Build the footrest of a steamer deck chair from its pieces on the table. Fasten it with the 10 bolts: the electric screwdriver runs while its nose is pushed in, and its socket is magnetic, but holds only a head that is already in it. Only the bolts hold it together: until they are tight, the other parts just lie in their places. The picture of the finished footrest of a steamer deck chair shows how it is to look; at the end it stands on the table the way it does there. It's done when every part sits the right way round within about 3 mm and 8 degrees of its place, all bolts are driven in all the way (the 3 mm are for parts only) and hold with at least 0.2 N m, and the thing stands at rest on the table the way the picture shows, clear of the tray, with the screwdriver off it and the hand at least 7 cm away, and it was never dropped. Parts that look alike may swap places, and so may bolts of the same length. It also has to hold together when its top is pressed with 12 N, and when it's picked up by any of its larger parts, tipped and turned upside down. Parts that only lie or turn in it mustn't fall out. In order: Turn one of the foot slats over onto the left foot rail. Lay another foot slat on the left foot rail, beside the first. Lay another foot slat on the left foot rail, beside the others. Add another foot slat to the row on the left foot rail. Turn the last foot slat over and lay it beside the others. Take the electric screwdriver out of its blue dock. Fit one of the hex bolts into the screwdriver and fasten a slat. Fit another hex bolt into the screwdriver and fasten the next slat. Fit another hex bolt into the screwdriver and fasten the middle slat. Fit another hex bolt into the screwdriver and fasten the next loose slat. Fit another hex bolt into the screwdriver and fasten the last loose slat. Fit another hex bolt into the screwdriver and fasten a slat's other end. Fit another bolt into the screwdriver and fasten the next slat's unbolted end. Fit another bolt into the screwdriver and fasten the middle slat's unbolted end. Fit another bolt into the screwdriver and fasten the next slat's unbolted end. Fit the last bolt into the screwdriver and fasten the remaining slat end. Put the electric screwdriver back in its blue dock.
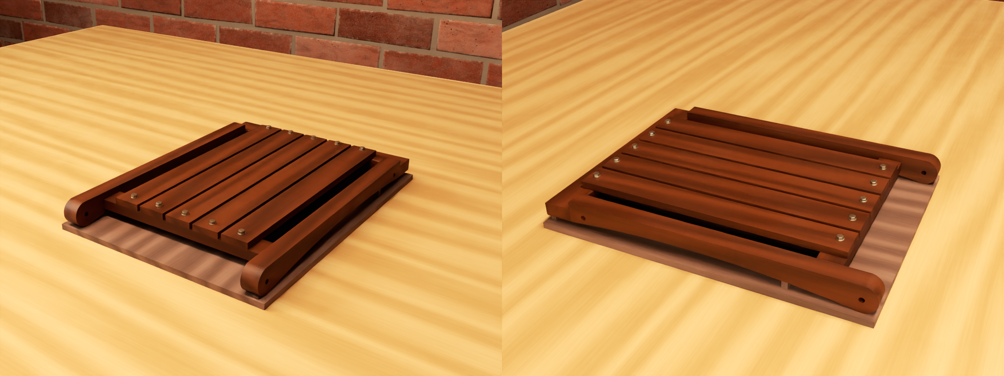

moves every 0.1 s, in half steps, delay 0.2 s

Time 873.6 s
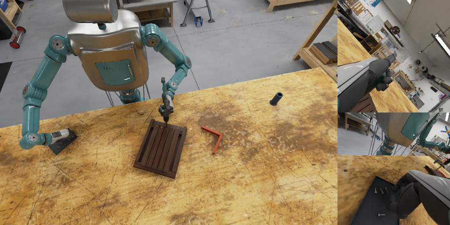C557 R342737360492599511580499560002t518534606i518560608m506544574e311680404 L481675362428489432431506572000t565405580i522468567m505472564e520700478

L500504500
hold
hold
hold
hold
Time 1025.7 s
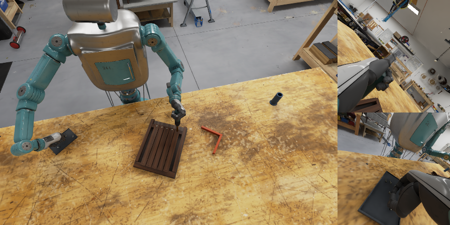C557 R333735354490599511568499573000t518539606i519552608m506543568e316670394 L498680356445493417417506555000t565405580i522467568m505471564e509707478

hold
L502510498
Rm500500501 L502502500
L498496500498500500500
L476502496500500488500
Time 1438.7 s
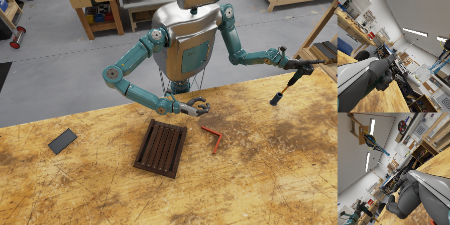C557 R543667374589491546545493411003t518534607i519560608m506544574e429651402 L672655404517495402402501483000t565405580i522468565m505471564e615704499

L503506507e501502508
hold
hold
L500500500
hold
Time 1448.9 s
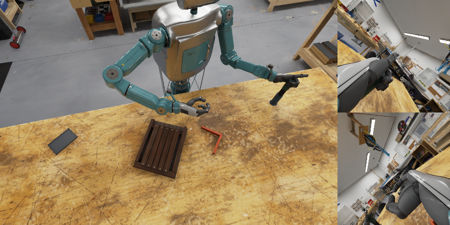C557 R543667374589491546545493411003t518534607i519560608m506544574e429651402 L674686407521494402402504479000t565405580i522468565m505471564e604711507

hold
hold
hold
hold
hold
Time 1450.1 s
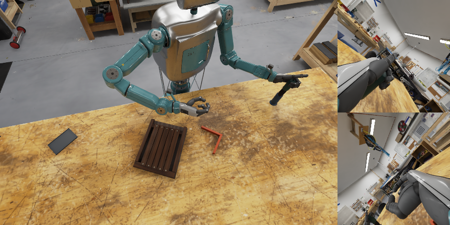C557 R543667374589491546545493411003t518534607i519560608m506544574e429651402 L674685407521494402402504479000t565404580i522452591m505455592e604711507

Li501491502m500488502
hold
hold
hold
hold
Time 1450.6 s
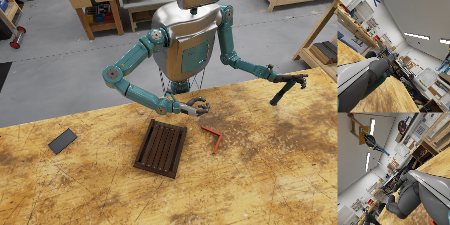C557 R543667374589491546545493411003t518534607i519560608m506544574e429651402 L674685407521495402402504479000t564404580i523419605m505416611e604711507

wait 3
L498500502
L495500503
L494498509
L493498517
L501498529
L510498536
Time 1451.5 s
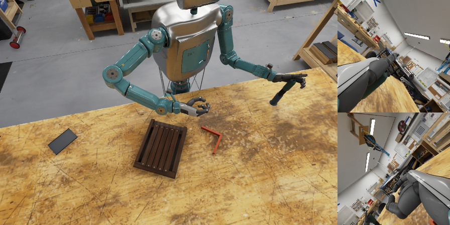C557 R543667374589491546545493411003t518534607i519560608m506544574e429651402 L673685409521495402402504479000t564404580i523419605m505416611e604712509

L523500542
L535500546
L542500552
L544498554e534488550
L539500549
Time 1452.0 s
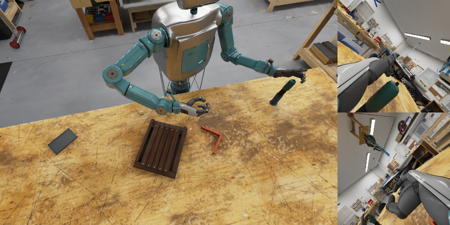C557 R543667374589491546545493411003t518534607i519560608m506544574e429651402 L680685421521495402402504479000t564404580i523419605m505416611e609711520

L534500540
L525500531
L517500521
L508500511
hold
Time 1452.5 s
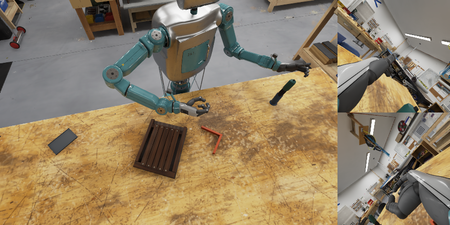C557 R543667374589491546545493411003t518534607i519560608m506544574e429651402 L688685430521494402402504479000t564404580i523419605m505416611e614709529

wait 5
L502500500
hold
hold
hold
hold
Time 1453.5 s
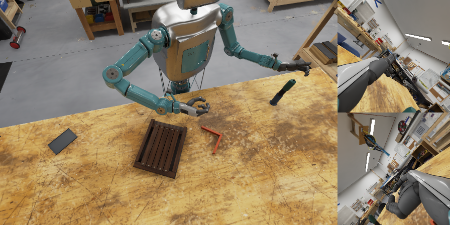C557 R543667374589491546545493411003t518534607i519560608m506544574e429651402 L689685431521494402402504479000t564404580i523419605m505416611e614709529

hold
hold
hold
hold
hold
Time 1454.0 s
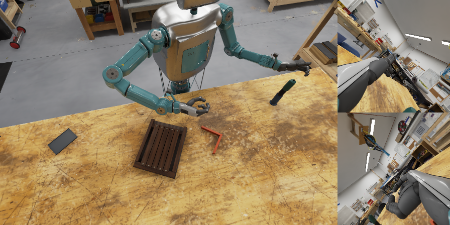C557 R543667374589491546545493411003t518534607i519560608m506544574e429651402 L689685431521495402402504479000t564404580i523419605m505416611e614709529

hold
hold
hold
hold
hold
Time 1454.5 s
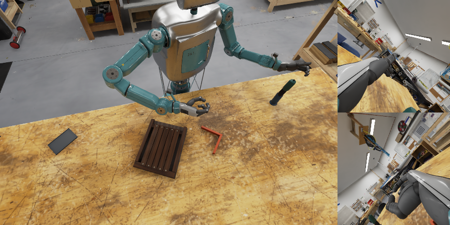C557 R543667374589491546545493411003t518534607i519560608m506544574e429651402 L689685431521495402402504479000t564404580i523419605m505416611e614709529

done
